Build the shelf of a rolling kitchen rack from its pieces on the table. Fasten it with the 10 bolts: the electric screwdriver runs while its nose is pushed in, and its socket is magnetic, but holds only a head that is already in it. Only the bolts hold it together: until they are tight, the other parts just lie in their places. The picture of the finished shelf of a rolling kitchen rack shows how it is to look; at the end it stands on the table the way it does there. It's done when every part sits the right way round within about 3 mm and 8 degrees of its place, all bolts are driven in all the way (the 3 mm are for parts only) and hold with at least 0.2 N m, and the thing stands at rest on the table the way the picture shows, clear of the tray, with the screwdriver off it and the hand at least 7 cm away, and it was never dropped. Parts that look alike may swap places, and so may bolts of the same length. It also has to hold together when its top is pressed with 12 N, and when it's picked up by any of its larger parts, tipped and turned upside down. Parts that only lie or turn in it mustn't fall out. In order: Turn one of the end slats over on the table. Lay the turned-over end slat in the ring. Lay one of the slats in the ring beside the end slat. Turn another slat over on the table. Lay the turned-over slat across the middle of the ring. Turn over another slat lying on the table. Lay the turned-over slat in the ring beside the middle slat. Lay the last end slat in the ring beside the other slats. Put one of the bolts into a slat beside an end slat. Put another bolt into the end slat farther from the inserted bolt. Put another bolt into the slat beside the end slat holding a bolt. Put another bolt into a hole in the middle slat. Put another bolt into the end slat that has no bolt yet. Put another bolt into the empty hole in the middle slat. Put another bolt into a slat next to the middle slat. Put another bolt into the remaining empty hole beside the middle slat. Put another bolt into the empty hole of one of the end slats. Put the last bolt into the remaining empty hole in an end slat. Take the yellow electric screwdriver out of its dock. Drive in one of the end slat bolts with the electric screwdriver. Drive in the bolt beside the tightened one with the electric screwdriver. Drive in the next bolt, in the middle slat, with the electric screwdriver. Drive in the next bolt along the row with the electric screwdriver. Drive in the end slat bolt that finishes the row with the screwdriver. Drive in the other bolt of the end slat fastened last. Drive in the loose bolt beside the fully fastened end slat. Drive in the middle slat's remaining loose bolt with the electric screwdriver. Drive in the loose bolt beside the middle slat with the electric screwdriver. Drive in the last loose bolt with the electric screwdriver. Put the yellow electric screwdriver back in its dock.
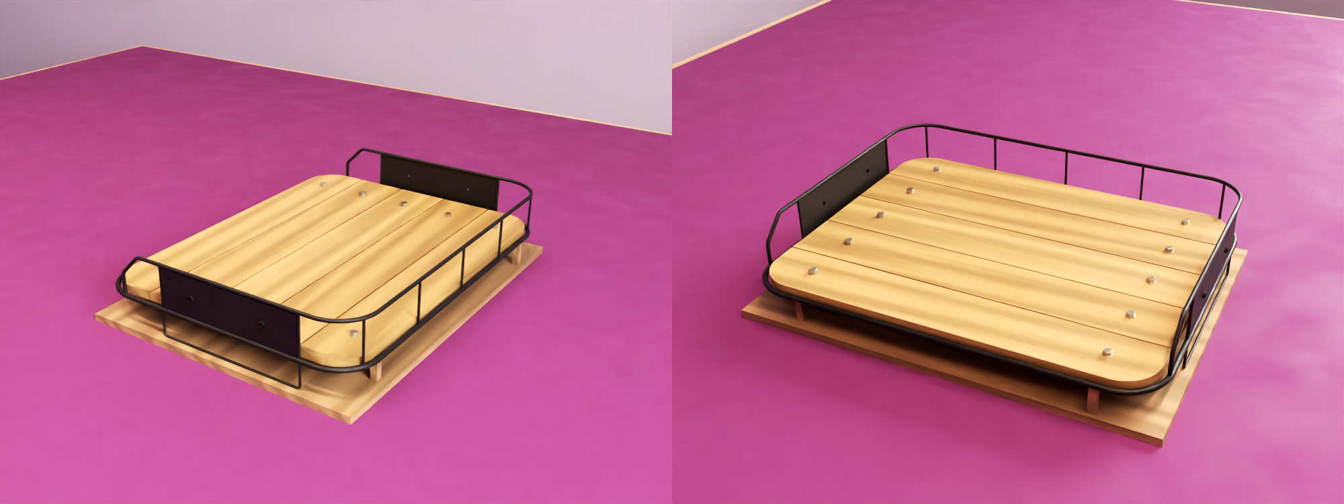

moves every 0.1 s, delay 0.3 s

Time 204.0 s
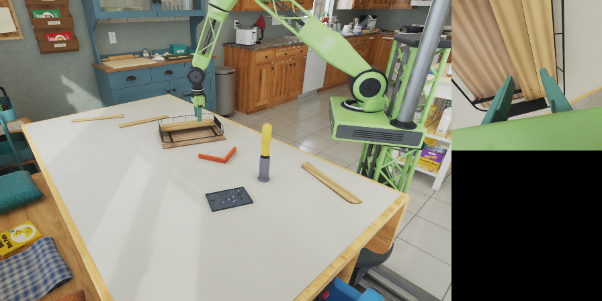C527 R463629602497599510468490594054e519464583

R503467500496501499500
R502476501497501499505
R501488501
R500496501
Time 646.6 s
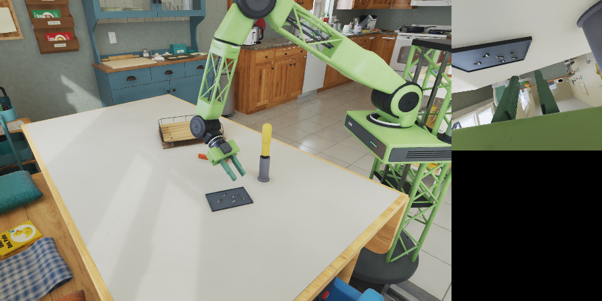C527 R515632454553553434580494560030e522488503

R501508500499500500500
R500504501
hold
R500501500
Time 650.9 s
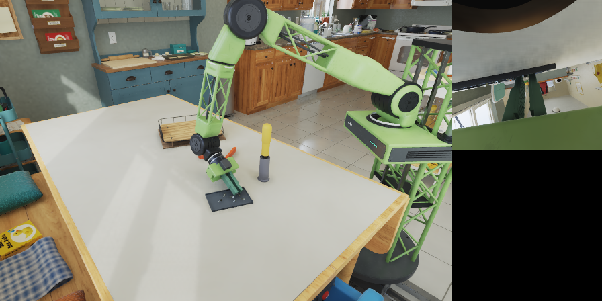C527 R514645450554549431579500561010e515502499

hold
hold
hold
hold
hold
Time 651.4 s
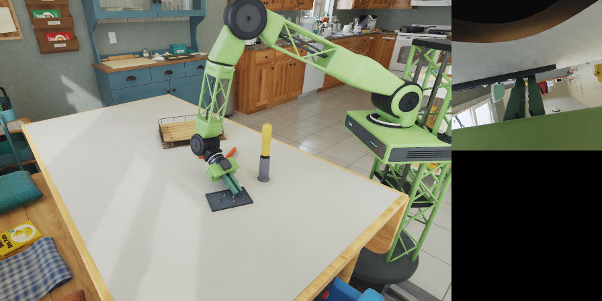C527 R514645450554549431579500561006e515503499

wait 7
R500502499
R500501499
R500499499
R500498499
R500495500
R499490502501500500500
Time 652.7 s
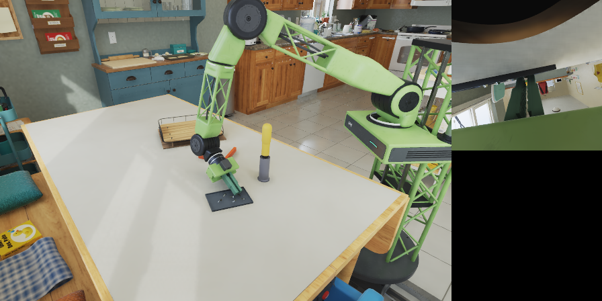C527 R514645450554549431579500562006e515503499

R498483505501499501500
R493476514503498502500
R486473525505498503500
R481473534506497505500
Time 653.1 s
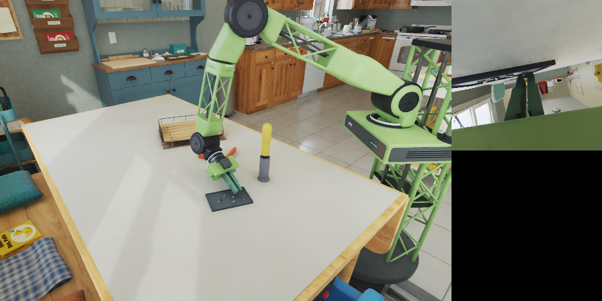C527 R514642450553550432579500561006e516500499

R479477539507497506500
R476481541508497506500
R474485544509496507500
R472490545509496507500
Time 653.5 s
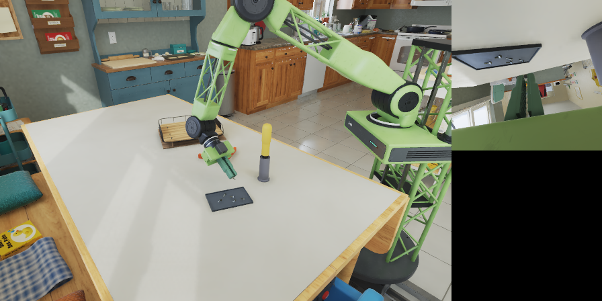C527 R507630462552558438577500564006e523486508

R472492546509497508500
R472494547510497508500
R473495547510497508500
R473497546510497509500
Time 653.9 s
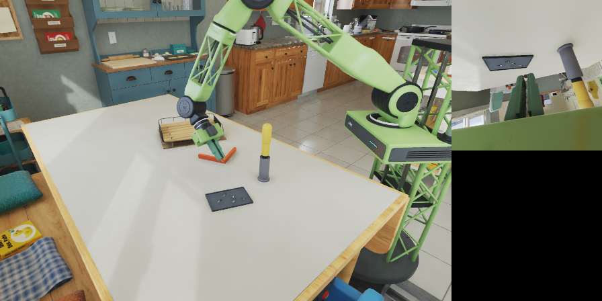C527 R497625479549569447574499568006e526481516

R473499545510497509500
R472501544510498509500
R472504545510498509500
R472503547509498510500
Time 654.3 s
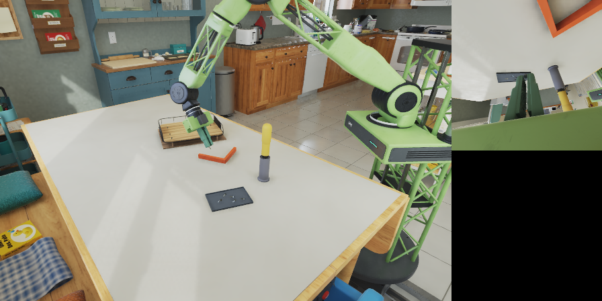C527 R484622502541583461571499571006e528477526

R471503548509498510500
R470503548510498510500
R470502548510498510500
R469501548510498510500
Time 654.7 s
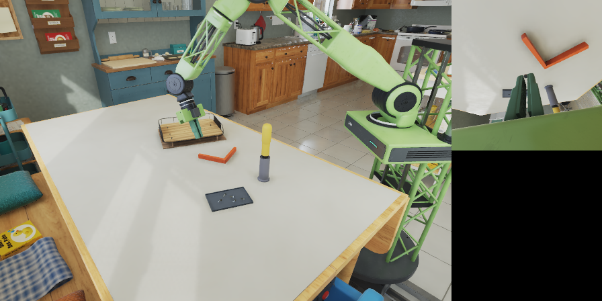C527 R473623519531591472569499572006e529477532

R469501548510498510500
R468503547510498511500
R468504547509498511500
R469505547509498511500
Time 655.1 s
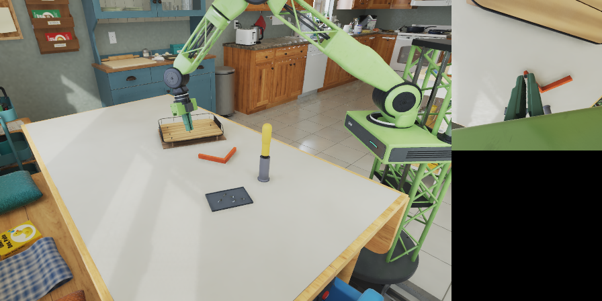C527 R460623540518597486567498574006e528478540

R470506547509498511500
R471505546509498511500
R471504547509498510500
R471504547509498510500
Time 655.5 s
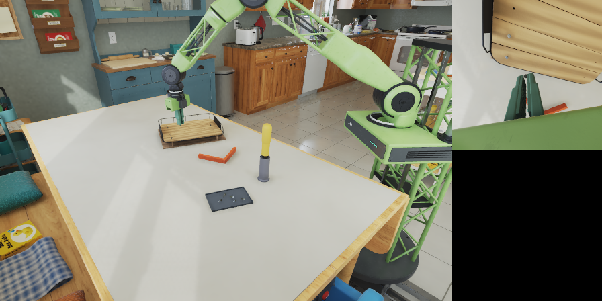C527 R446624561504600499565499576006e527482547

R471505547509498511500
R471506546509498511500
R472507542508498510500
R480512530506499507500
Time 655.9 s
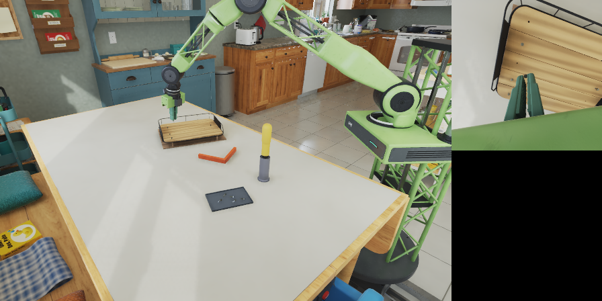C527 R433625581489599511563498578006e526487555

R488516518504499504500
R495515507502499502500
R499513502
R501507499
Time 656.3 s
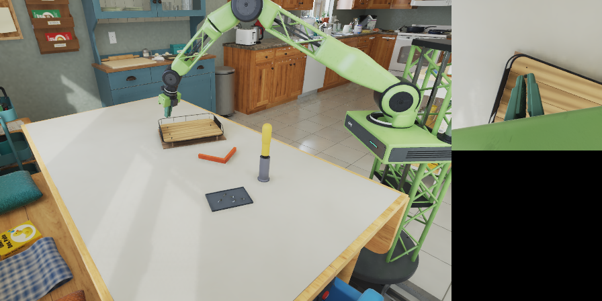C527 R421629600475594522561498579006e523495563

hold
R500501499
hold
hold
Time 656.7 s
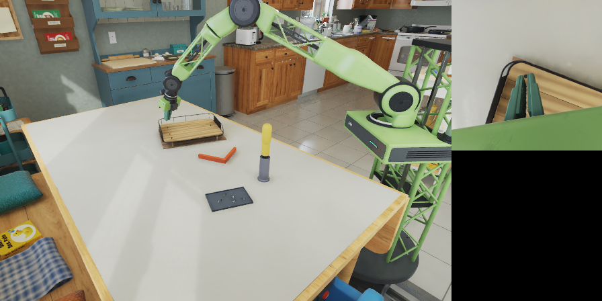C527 R421633600474594522561498579006e522497563

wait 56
R500501500
R500502500
R500505499
R500507498
R499508498
R499506498
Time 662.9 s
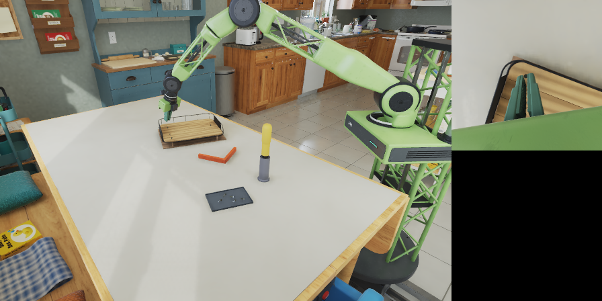C527 R420634600474594522561498579006e521498563

R500505499
hold
R500501500
hold
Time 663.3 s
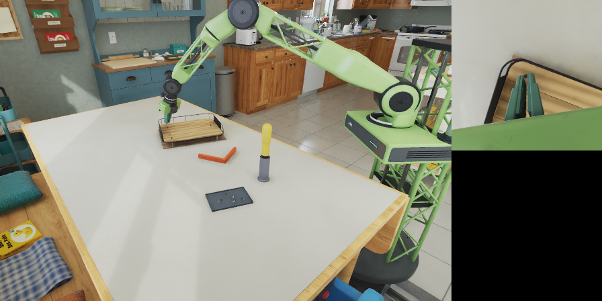C527 R420637599474594522561498579006e520500563

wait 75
R500501500
R500503500
R500505500
R500506500
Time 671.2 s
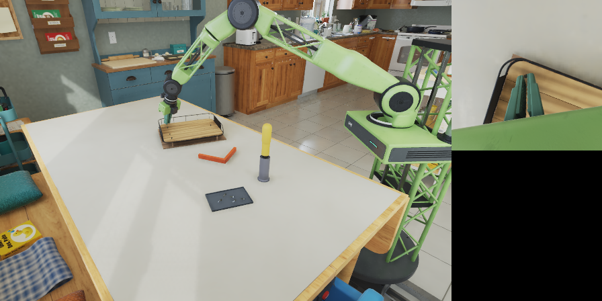C527 R420637599474594522561498579006e520500563

R500504500e502506499
R500502500
hold
hold
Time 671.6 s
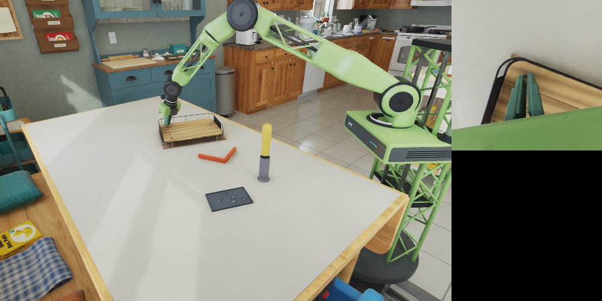C527 R420639599474594522561498579006e520501563

hold
hold
hold
hold
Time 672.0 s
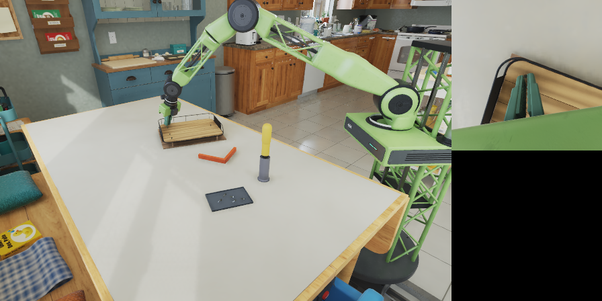C527 R420640599474594522561498579006e520502563

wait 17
R500500500500500500514
R500500500500500500505
hold
hold
hold
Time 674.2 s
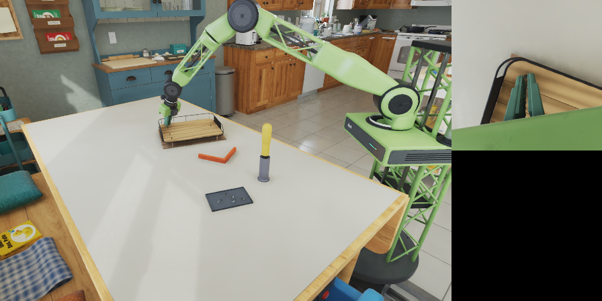C527 R420640599474594522561498579018e520503563

R500499500
R500498500500500500505
R500498500
R500498500
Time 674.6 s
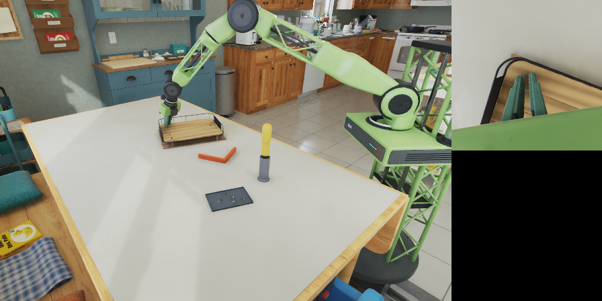C527 R420640599474594522561498579011e520503563

hold
hold
hold
hold
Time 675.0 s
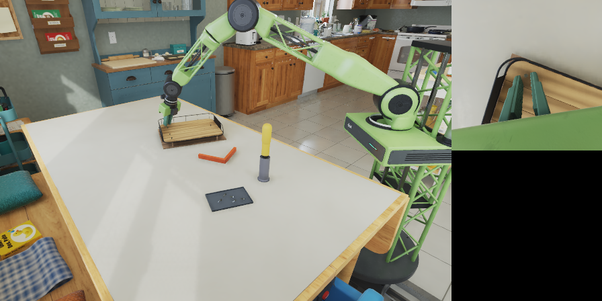C527 R420639599474594522561498579016e521502563

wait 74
R500499500
R500494500
R500487499
R500477500
R499471500
R499473500
R499482500
